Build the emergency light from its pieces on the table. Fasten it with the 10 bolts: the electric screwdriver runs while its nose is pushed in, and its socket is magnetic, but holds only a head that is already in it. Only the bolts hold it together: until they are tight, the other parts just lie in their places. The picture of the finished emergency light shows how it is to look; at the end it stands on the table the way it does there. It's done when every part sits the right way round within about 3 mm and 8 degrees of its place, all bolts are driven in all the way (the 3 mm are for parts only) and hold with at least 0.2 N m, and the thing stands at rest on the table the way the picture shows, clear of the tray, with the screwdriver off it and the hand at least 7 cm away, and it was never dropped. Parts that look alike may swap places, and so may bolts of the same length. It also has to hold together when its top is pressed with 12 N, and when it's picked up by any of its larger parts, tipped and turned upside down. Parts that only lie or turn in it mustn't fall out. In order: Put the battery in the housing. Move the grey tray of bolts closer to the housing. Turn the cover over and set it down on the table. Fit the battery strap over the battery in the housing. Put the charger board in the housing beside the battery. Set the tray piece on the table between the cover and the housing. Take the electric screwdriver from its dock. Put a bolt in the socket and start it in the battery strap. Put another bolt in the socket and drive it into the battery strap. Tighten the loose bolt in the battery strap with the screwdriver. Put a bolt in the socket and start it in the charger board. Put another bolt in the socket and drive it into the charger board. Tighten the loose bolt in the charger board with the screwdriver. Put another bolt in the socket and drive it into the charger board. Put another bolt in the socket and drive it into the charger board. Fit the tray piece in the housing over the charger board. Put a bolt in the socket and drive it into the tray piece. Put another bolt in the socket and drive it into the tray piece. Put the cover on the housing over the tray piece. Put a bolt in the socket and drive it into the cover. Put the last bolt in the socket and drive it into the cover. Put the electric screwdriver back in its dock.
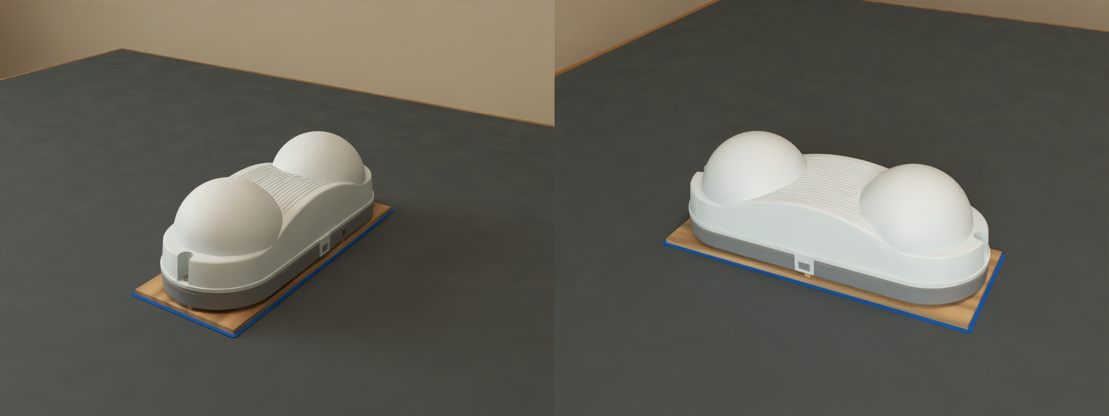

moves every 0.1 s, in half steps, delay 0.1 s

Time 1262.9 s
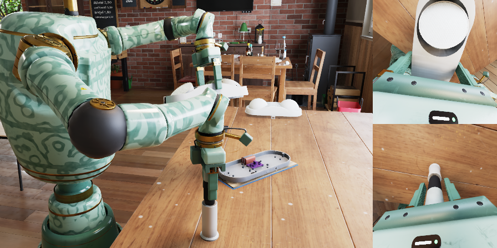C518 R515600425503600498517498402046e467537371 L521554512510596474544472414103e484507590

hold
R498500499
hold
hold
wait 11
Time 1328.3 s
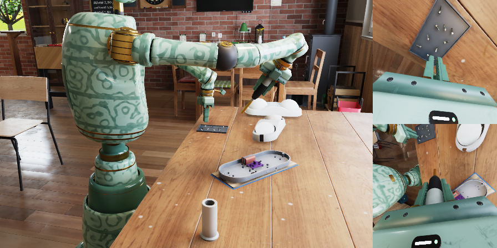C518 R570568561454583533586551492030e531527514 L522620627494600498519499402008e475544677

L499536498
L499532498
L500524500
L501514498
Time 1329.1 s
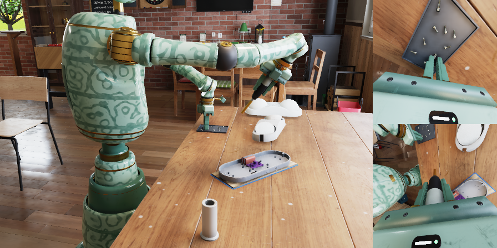C518 R570568561454583533586551492030e531527514 L522629627495600498518499402008e475549674

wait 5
L500500500
L500502500
L498502499
L498502501
L498502501
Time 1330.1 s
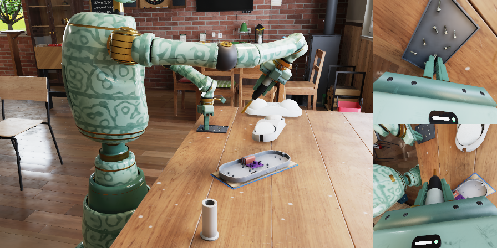C518 R570568561454583533586551492030e531527514 L522630627495600498518499402008e475549674

L498502499
L500504500
L500504500
L498498499
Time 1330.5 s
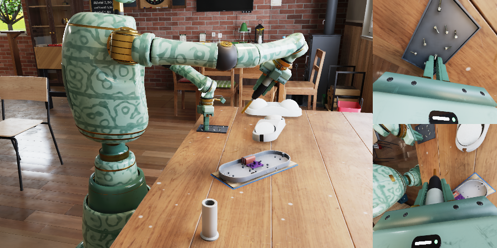C518 R570568561454583533586551492030e531527514 L522630627495600498518499402008e475549674

hold
hold
hold
hold
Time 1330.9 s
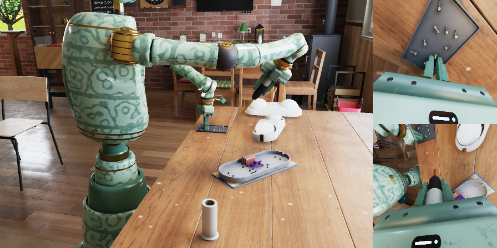C518 R570568561454583533586551492030e531527514 L522630627495600498518499402008e475549674

L500500500
hold
hold
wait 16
L498498499500502500492
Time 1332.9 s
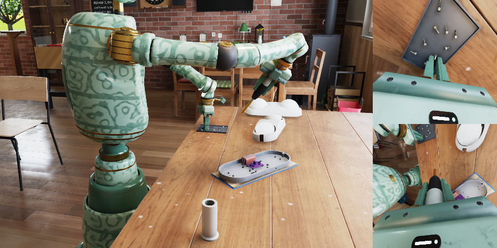C518 R570568561454583533586551492030e531527514 L522630627495600498518499402008e475549674

hold
L498498501
hold
L498500499
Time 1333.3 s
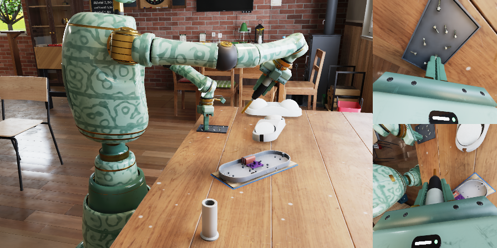C518 R570568561454583533586551492030e531527514 L522630627495600498517499401002e475549674

hold
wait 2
L500494500
L500484500
L498474499
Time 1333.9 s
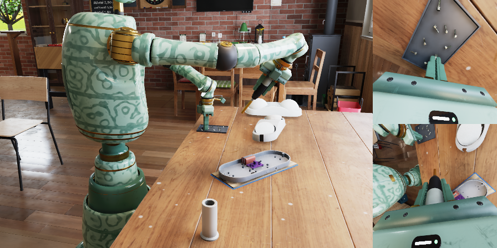C518 R570568561454583533586551492030e531527514 L522629627495600498517499401002e475549674

L498470501
L499474502
L499484502
hold
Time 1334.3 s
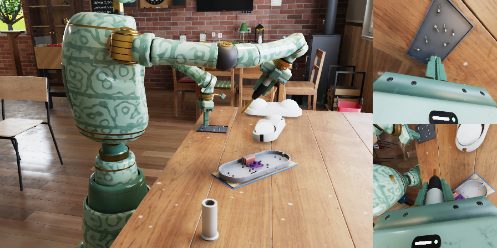C518 R570568561454583533586551492030e531527514 L522624627495600498517499401002e475546676

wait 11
L501500498
R496502501 L503498490499504498500
R493506502 L508494479498508491500
R491512504 L512492466496514484500
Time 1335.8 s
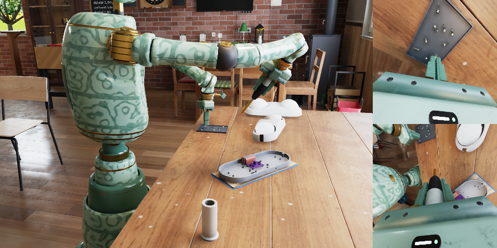C518 R570569561454583533586551492030e531528513 L523624626496600497515498401002e475546676

R489514503 L517490455496518478500
R486516504 L521490448494522476500
R486518506 L523490446495522474500
R486518506 L525490447495522474500
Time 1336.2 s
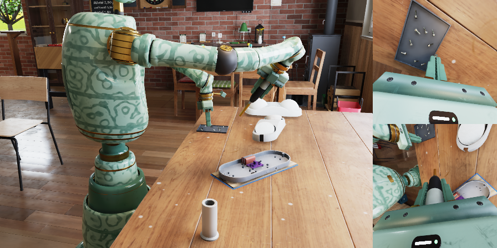C518 R568573562454583533586551492030e530531511 L527622616511599494500494400002e476548673

R486520506 L525488447493524473500
R486518506 L524488444493524473500
R486518506 L524490444495522474500
R486518506502502501500 L523490442495522474500
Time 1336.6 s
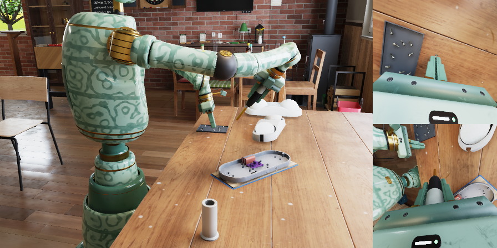C518 R565577563454583533586551492030e529534509 L532620606526596487484491402002e476550671

R486518506 L523488442495524474500
R488514505 L522486444495524474500
R491512504 L520486445493524473500
R493510504 L520488445493522473500
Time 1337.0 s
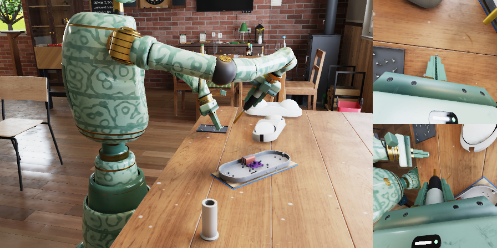C518 R562581565454582534586551492030e528538507 L537617592543587477464493407002e477555665

R493506504 L520488445494522476500e503510480
R493504504 L517494453496520478500
R493506502 L515500463497516482500
R495504503 L508504477497510489500
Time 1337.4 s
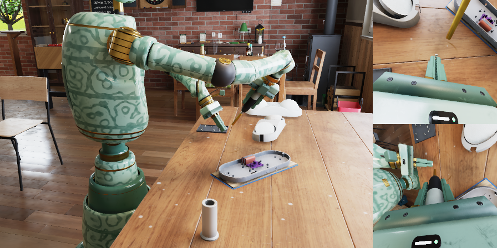C518 R561583566454582534586551492030e528539507 L541615582551579467450496413002e478557662

R498502501 L505506491498504493500
hold
hold
hold
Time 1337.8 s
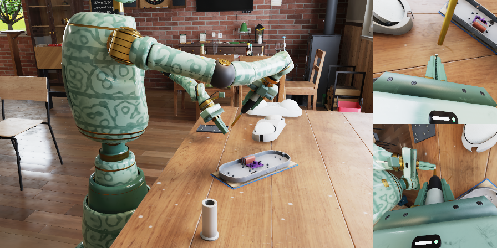C518 R561584566454582534586551492030e528540507 L542616579554575463446498416002e477559660

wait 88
R498498499
R496504501
R493510504
R490514506
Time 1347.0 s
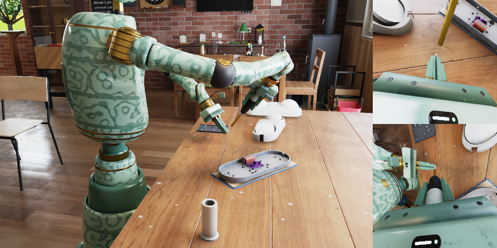C518 R560585566454582534586551492030e528540507 L542616579554575463446498416002e477559660

R488514507
R488514505
R493510504
R495506505 L498498499
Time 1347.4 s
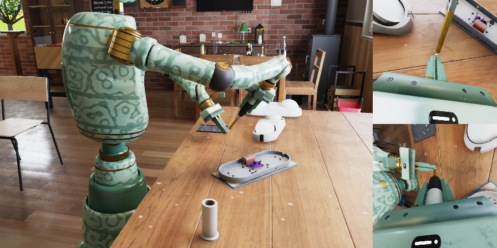C518 R558588568454582534586551492030e527543506 L542616579554575463446498416002e477559660

R495504505
R496502501
R497500497
R499500498
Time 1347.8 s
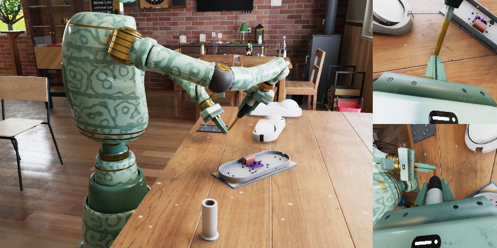C518 R558590568454582534586551492030e527544507 L542616579554576463446498416002e477559660

R500500500
R499500502
hold
R498498501
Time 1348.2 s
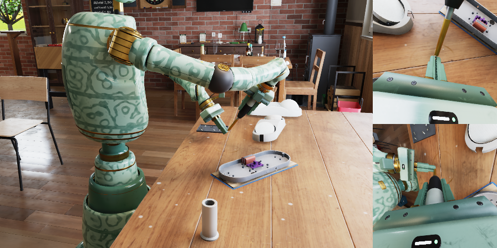C518 R558590568454582534586551492030e526544507 L542616579554576463446498416002e477559660

R496498501
R494500498
R496500499500500500500
R496500499
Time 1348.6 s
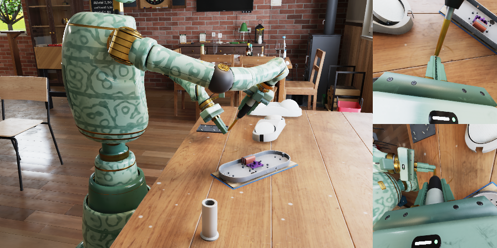C518 R557590568455582534586551491030e526544506 L542616579554576463446498416002e477559660

hold
hold
hold
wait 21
R498500499495504503500
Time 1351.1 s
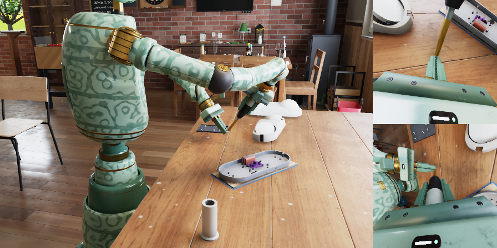C518 R557590568455583534586550491030e526544506 L542616578554576463446498416002e477559660

R498502501490516507500
R498502501485524510500
R498500501482528512500
R498498499482532514500 L500496500
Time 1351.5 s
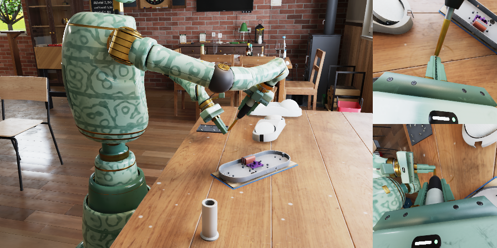C518 R557591568455583533581554476030e527543506 L542616579554576463446498416002e477559660

R498498499480532513500
R498498499480532513500
R498498499480532513500
R498498499480532513500
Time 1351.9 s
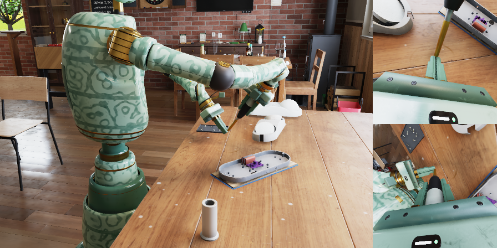C518 R557590568455583533566556450030e527541506 L542616578554576463446498416002e477559660

R498498499480532511500
R498500499482530512500
R498500499482530514500
R498498499480532513500
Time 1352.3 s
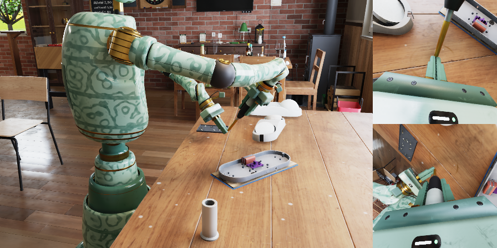C518 R557590568455583532549553431030e528540505 L542616579554576463446498416001e477559660

R498498499480532513500
R496498499480532513500
R496498499480532511500
R496498499487522509500
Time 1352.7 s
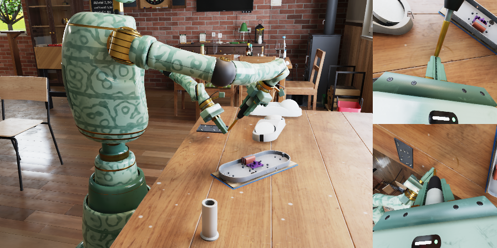C518 R557590568455584531526545415030e528538505 L542616578554576463446498416001e477559660

R498498499497504503500
R498498501502492499500
hold
hold
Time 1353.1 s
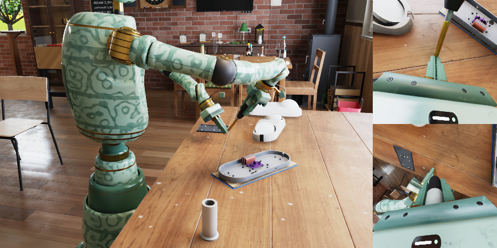C518 R557590568455584530518542411030e528537505 L542616578554576463446498416001e477559660

hold
hold
hold
hold
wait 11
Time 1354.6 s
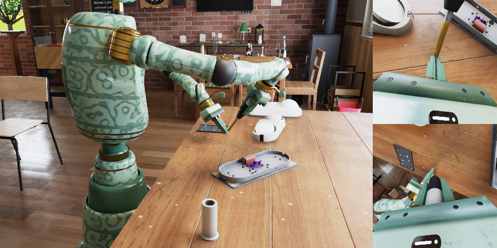C518 R557591568455584530519542411030e528537505 L542616578554575463446498416001e477559660

hold
hold
hold
hold
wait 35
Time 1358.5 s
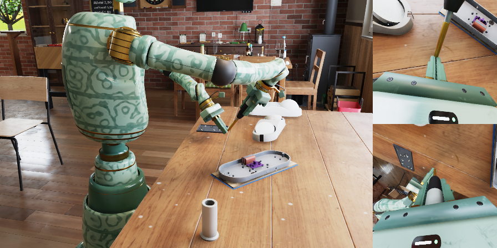C518 R557591568455584530519542411030e528537505 L542616578554575463446498416001e477559660

hold
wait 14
R500498500
hold
hold
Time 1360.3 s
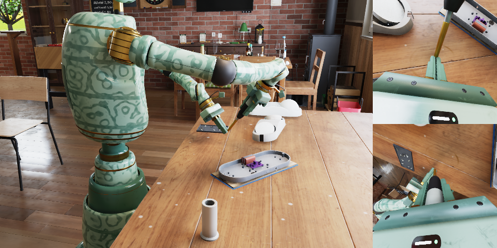C518 R557591568454584530519542411030e528537506 L542616579554575463446498416001e477559660

L500500500500500500515
L498500499500500500509
hold
hold
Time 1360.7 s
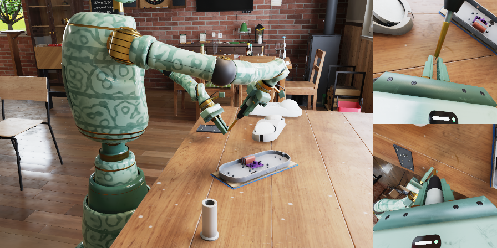C518 R557591568454584530519542411030e528537506 L542616579554576463446498416010e477559660

L500498500
hold
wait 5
R501492496
R506484493
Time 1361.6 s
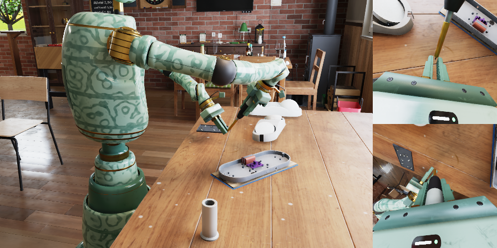C518 R557591568454584530519542411030e528537506 L542616579554576463446498416010e477559660

R508478488501500498500
R507476483499498496500
R503478468496492491500 L495494503
R495486451494486484500 L490488507
